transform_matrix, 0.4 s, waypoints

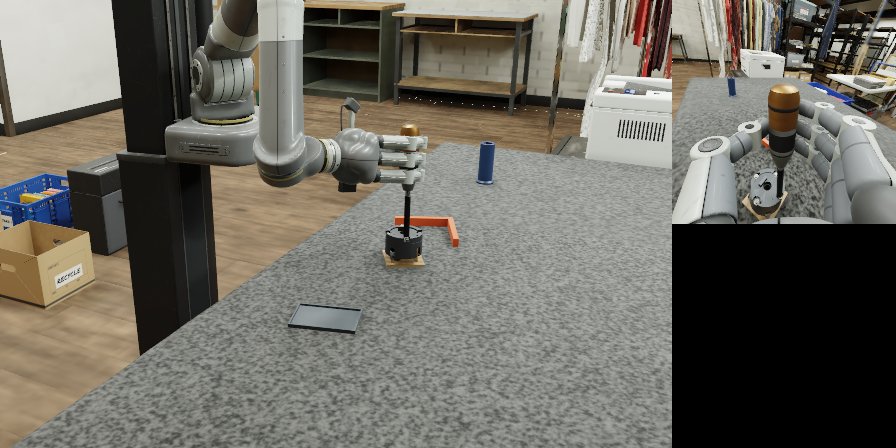R 512 -163 983, 64 76 -14, 77 -63 9, 31, tips 0 -30 175, 30 23 178, 0 24 178, -30 25 177. Base. Camera 740 -1438 1339, -26 90 -36, 96 28 0
matrix: 0.022 0.771 0.637 0.512 0.169 -0.631 0.757 -0.163 0.985 0.091 -0.144 0.983; gripper: 0.031; thumb: 0.000 -0.030 0.175; index: 0.030 0.023 0.178; middle: 0.000 0.024 0.178; ring: -0.030 0.025 0.177
base: 0.000 0.000 0.000

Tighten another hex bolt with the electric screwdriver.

matrix: 0.024 0.771 0.637 0.514 0.169 -0.631 0.757 -0.170 0.985 0.089 -0.145 0.982; gripper: 0.016; thumb: 0.000 -0.010 0.168; index: 0.030 0.013 0.175; middle: 0.000 0.012 0.174; ring: -0.030 0.015 0.174
